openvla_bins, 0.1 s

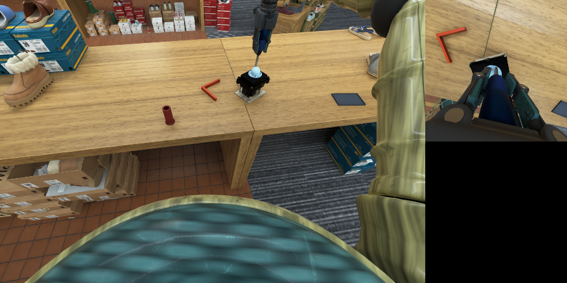R 224 -449 835, 0 59 81, 99 -12 9, 31. Base. Camera 656, 0 -59 -81

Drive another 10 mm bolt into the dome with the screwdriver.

129 128 128 128 128 128 0 128 128 128
